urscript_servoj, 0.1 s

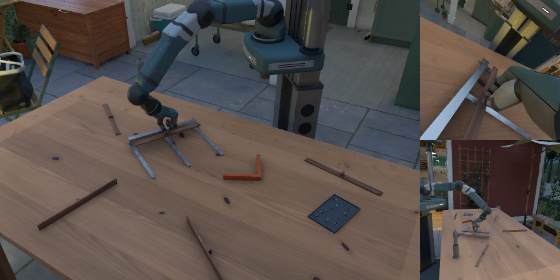R joints -27 75 61 82 -168, 510 206 54, 4 -12 -99, -95 -31 0, 0, tips 15 38 124, 17 53 125, 7 45 63. Torso joints 711. Base. Camera 557 1526 880, -13 -82 -55, -99 17 -1
servoj([-0.4739, 1.3032, 1.0655, 1.4261, -2.9371])
rq_move(255)
set_thumb([0.015, 0.038, 0.124])
set_index([0.017, 0.053, 0.125])
set_middle([0.007, 0.045, 0.063])
set_torso([0.711])
set_base([0.000, 0.000, 0.0000])

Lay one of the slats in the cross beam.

servoj([-0.4737, 1.2600, 1.0941, 1.4425, -2.9371])
set_thumb([0.015, 0.045, 0.122])
set_index([0.017, 0.047, 0.122])
set_base([0.000, 0.000, -0.0001])
